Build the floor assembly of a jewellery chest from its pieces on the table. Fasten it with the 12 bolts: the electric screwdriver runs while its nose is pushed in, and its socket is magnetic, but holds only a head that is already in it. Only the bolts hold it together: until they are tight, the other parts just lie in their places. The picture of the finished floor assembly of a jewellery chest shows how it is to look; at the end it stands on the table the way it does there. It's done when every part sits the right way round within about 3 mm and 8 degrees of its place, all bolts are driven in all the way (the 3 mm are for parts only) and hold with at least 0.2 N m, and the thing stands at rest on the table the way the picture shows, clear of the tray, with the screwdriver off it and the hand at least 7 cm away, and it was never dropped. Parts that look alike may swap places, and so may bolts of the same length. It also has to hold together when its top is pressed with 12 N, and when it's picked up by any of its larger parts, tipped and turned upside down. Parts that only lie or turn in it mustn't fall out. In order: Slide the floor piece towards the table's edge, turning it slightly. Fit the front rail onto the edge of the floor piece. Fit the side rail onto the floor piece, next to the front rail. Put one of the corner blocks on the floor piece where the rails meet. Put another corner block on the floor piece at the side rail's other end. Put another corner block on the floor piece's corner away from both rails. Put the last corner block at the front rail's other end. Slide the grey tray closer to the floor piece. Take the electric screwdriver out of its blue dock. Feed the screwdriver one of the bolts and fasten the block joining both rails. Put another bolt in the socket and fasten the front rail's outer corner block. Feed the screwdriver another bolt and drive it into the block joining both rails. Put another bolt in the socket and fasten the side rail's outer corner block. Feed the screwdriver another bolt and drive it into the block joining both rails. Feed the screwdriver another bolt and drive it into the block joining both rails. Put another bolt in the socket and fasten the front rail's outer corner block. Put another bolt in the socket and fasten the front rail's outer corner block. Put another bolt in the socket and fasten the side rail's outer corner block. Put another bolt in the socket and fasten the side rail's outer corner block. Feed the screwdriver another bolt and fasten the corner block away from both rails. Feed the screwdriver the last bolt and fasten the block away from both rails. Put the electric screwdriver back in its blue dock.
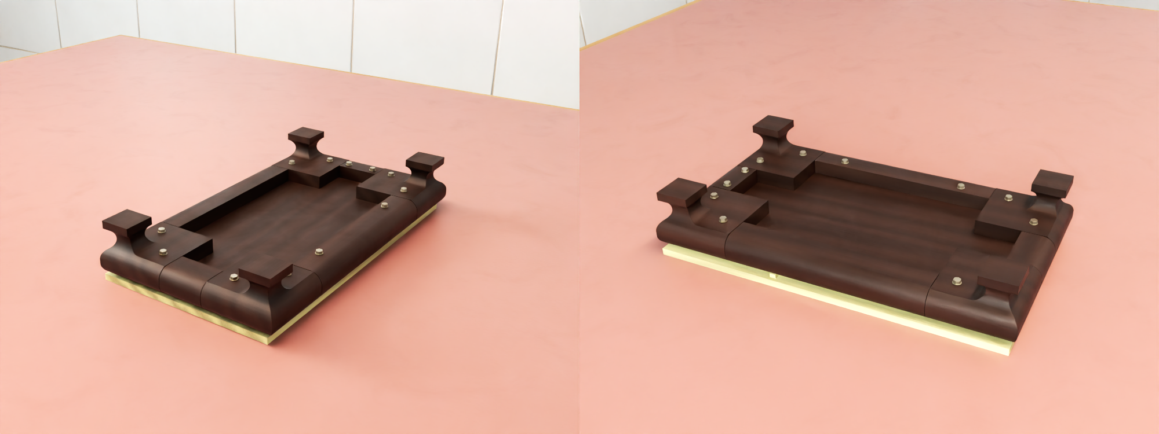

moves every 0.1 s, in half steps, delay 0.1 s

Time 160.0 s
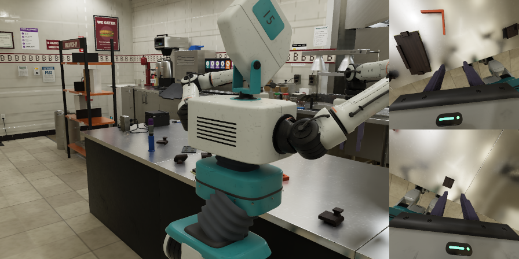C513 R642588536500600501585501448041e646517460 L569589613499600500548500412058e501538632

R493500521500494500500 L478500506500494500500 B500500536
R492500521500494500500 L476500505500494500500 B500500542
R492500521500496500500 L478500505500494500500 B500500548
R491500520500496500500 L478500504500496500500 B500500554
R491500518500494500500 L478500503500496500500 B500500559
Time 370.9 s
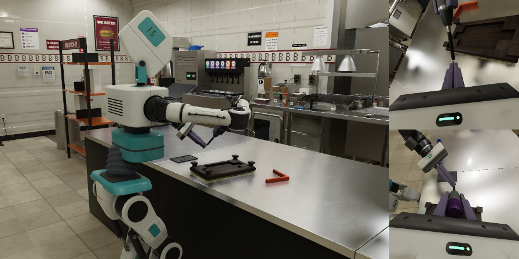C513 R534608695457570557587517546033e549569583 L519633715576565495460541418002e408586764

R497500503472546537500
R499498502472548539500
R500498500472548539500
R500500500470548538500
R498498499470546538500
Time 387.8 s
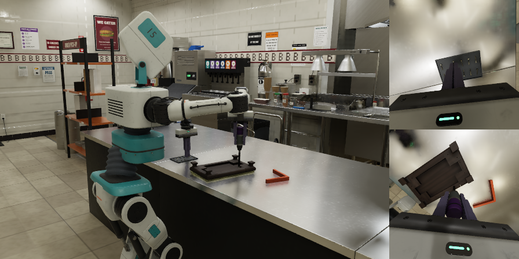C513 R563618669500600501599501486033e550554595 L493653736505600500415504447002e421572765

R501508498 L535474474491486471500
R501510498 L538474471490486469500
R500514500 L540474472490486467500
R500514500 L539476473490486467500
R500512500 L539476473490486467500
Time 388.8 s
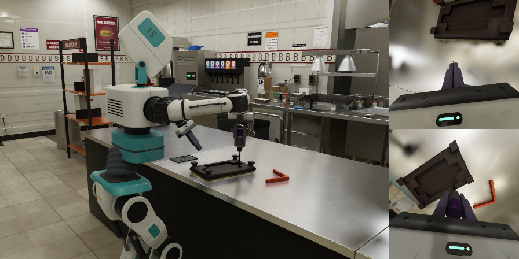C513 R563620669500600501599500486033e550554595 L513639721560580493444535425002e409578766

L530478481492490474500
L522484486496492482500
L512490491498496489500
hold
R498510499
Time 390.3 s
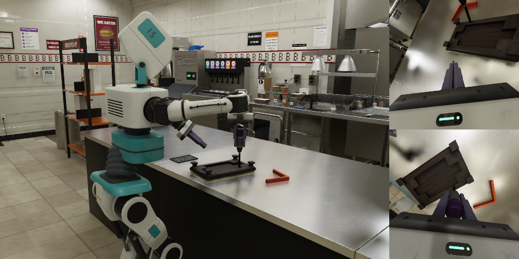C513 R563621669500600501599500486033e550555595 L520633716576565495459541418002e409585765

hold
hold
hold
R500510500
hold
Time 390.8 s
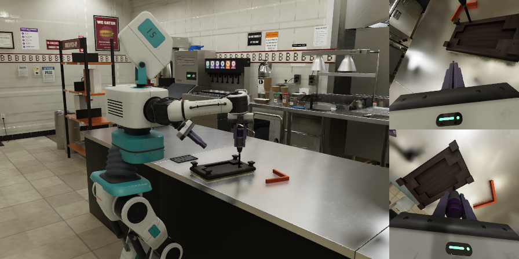C513 R563621669500600501599500486033e550555595 L520633716576565495459541418002e409585765

R500512500
hold
hold
hold
hold
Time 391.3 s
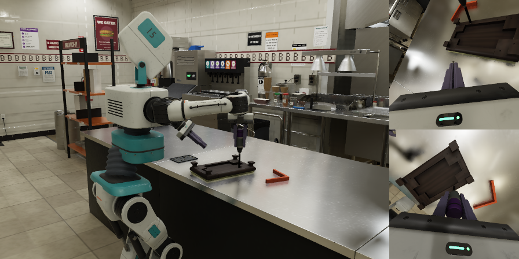C513 R563621669500600501599500486033e550555596 L520633716576565495459541418002e409585765

hold
hold
hold
R500512500
hold
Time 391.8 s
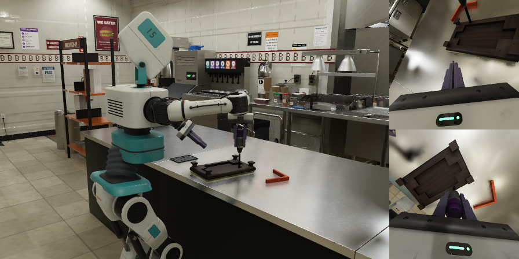C513 R563621669500600501599500486033e550555596 L520633716576565495459541418002e409585765

hold
hold
R498510499
hold
hold
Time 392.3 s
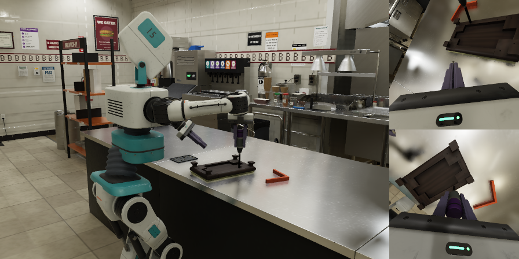C513 R563622669500600501599500486033e550555595 L520633716576565495459541418002e409585765

hold
hold
hold
hold
hold
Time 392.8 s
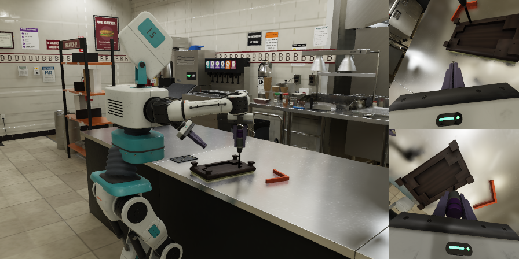C513 R563622669500600501599500486033e550555595 L520633716576565495459541418002e409585765

hold
hold
hold
R500510500
hold
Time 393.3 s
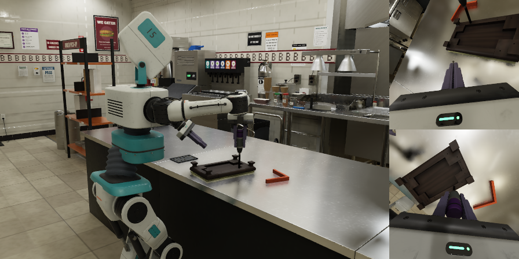C513 R563622669500600501599500487033e550555595 L520633716576565495459541418002e409585765

hold
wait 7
R500506500500498500500
R500502500
R500498500500498500500
R498494499
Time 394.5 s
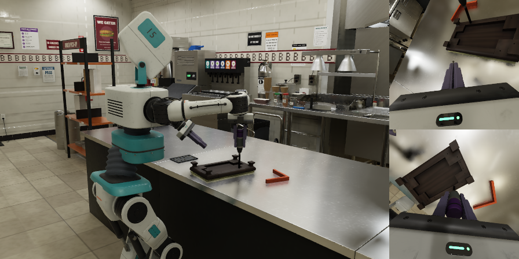C513 R563621669500600501599500487033e550555596 L520633716576565495459541418002e409585765

R498488499500498500500
R497476501
R497462503501498503500
R491464507508494503500
R485468514513488505500
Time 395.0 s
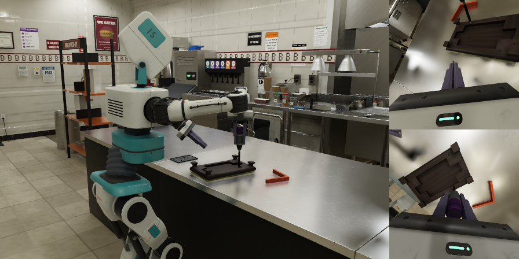C513 R563617670500600501599501489033e550553596 L520633716576565495459541418002e409585765

R476472521521482507500 L500500500
R466480530530476511500
R460486537536472513500
R456488542538468513500e500522464
R453488543540468514500
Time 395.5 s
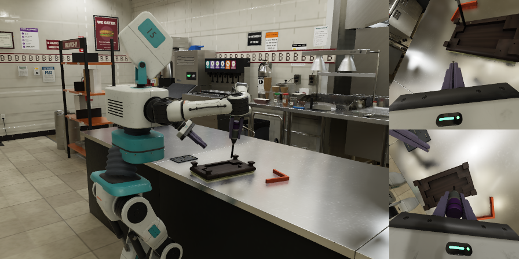C513 R555611676490597523599508509033e550556588 L520633716576565495459541418002e409585765

R454488541540468514500
R453492538540468514500
R452490540538468511500
R456494535533474509500
R463500532526480509500
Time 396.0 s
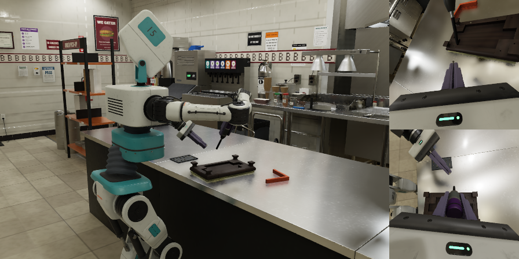C513 R542608688467580550590510542033e549564582 L520633716576565495459541418002e408584765

R472504524519486507500
R481506517509492503500
R488504509504496501500
hold
hold
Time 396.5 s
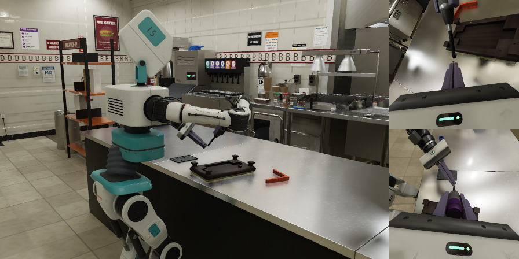C513 R535609694457571556584507554033e549570583 L520633716576565495459541418002e408584765

hold
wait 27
R500498500499502502500
R496496505492514512500
R492492512484528522500
R492494510477538530500
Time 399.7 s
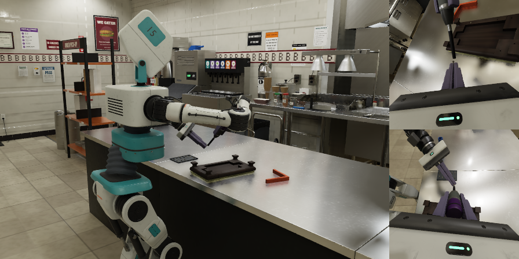C513 R535609694457571556586512550033e549570583 L520633716576565495459541418002e408584765

R494500504473544535500 L500498500
R497500503472548539500
R499498502472548539500
R499498502472548539500
R498500499472548537500
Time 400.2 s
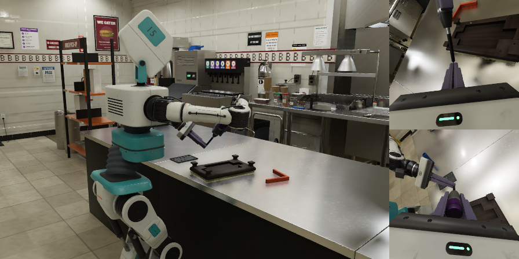C513 R534609696457571556587549505033e550567585 L520633716576565495459541418002e409584765

R498500499473546535500
R500500500475542534500
R499500502477538530500
R499500502483530524500
R497500501499502504500
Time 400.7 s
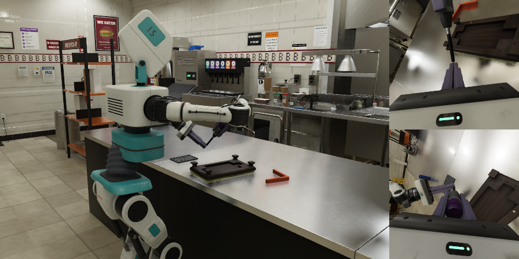C513 R533609696458570557559569458033e550565584 L520633716576565495459541418002e408584765

R497500501515476482500e501500503
R497502501521464471500
R497500501524458468500
R499498502526456467500
R497500501527456465500
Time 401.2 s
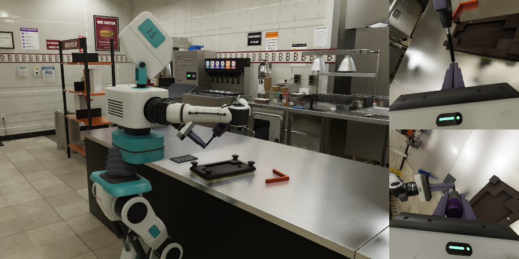C513 R533609696457571556574563478033e550566585 L520633716575566495459541418002e409585765

R497502501527458465500
R497502501526458467500
R500502500526456467500
R499502502526456467500
R497500501525458466500
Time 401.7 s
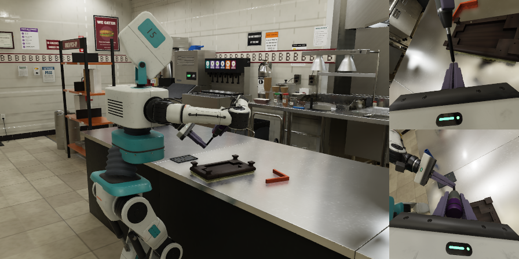C513 R534609696457571557590536524033e550569585 L520633716575565495459541418002e409585765

R497500501524460468500
R497500501523462470500e497504501
R497502501520466473500
R498502499512478485500
hold
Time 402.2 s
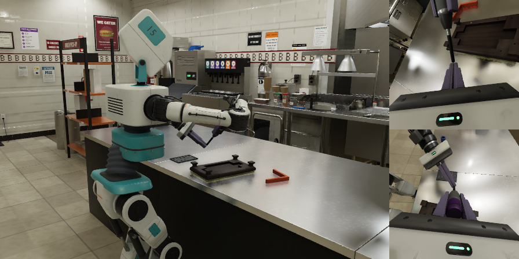C513 R534609697458571557580500560033e549570585 L520633716576565495459541418001e408583765

hold
R497498501500500500500
hold
hold
hold
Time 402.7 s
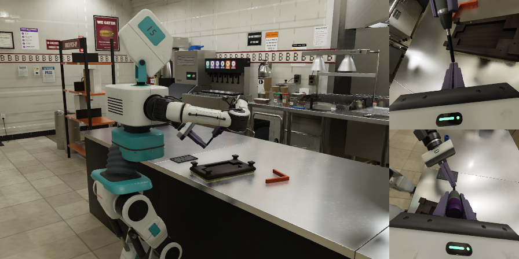C513 R534609697457571556578498562033e549571585 L520633716575565495459541418002e408584765

R498500499
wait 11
L501500498500500500514
hold
hold
hold
hold
L497500501
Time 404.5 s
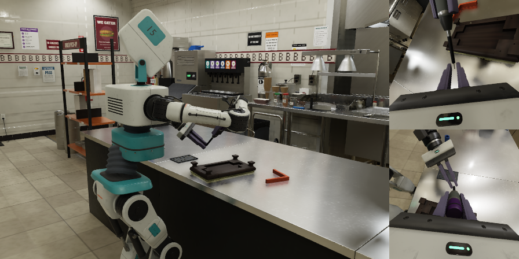C513 R533610697457571556578498562033e549571585 L520633716575565495459541418016e409584764

R503496499 L495498502
R503494497 L491498501
R505492493 L488498504
R507490486496504499500 L480502508500500506500
R509488475492510497500 L472506513502502513500
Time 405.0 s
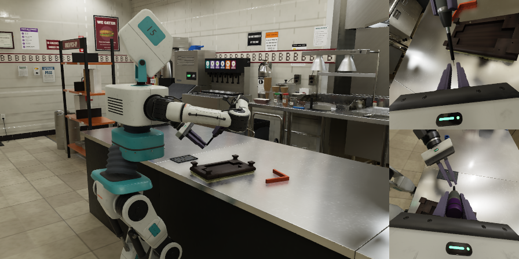C513 R534609696457571556578498562033e549571585 L518633717575566495459541418016e407583765

R508490465484516497500 L462516516505506523500
R507494456476522496500 L455526520506508532496
R507496450470528494500 L449532524507510541500
R507500443467534492500 L446536528509512546500
R505502438465536492500 L443538529509512548506
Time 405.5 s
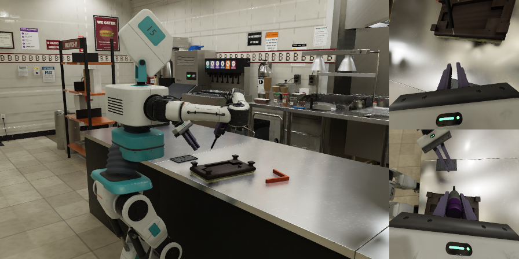C513 R536607684472584547590505544033e549564579 L506639722554584494443531424016e406576767

R504500436465536492500 L440536532509510548500
R502498435463536491500 L441534530509510548500
R502498435462536493500e499464508 L444532527509510546500
R503500437464534494500 L454532522508510539500e541492493
R503500437467532492500 L464530519504508531500
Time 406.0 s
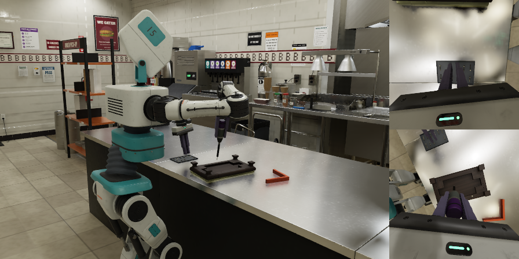C513 R537608666492597522599506509033e548555578 L490649730513599498427508432012e415571766

R501504448471528492500 L476528515503504520500
R501510460477522494500 L487526508503502510500
R500514475484514497500 L497516503
R501516485494508500500 L499506502501500503500
R500512494497502501500 L500500500
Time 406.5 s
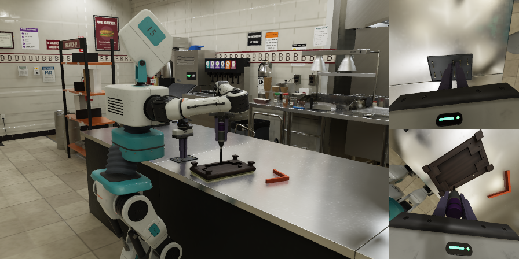C513 R538610655500600501599500487033e548551581 L486655733500600500424500435012e419571765

hold
hold
hold
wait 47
R500502500 L500502500
R500508500 L499506502
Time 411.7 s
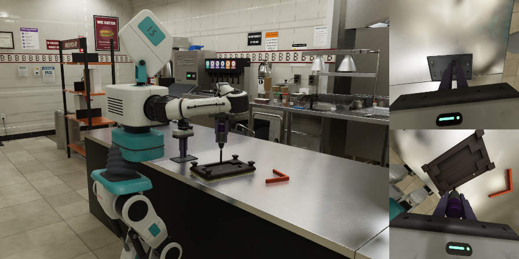C513 R538612655499600501599501487033e549552581 L486655733499600501424500435012e420571765

R501512498 L499510502
R501512498 L499510502
R500510500 L499508502
R501510503 L500508500
R501508503 L500508500
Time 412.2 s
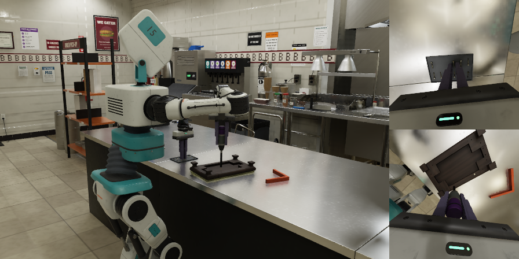C513 R538615654499600501599501487033e549553580 L486657733499600501424500435012e420572765

R500506500 L500506500501500498488
R500504500
R500504500
hold
hold
